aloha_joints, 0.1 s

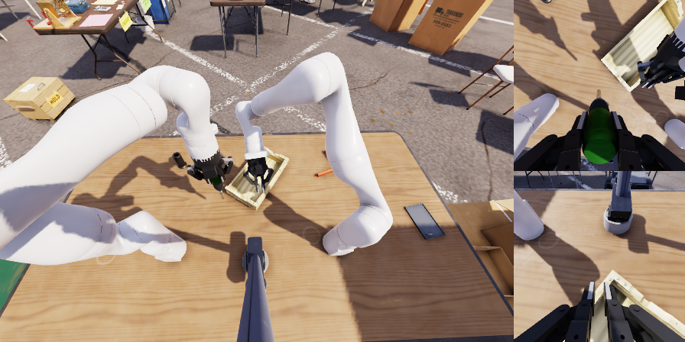R joints 36 47 -5 87 -16 84 -27, 272 -29 888, -66 -12 -74, -12 99 -5, 12. L joints -32 -17 -63 111 -16 76 -39, 217 121 1065, 0 -2 -100, 22 -97 2, 33. Camera -90 -2 1573, 54 -2 -84, -3 -100 0
[-0.561, -0.294, -1.108, 1.944, -0.285, 1.332, -0.687, 0.39, 0.629, 0.820, -0.085, 1.515, -0.287, 1.464, -0.477, 0.14]

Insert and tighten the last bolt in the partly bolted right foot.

[-0.372, -0.226, -0.916, 1.985, -0.199, 1.286, -0.484, 0.27, 0.591, 0.723, -0.035, 1.675, -0.264, 1.380, -0.501, 0.14]
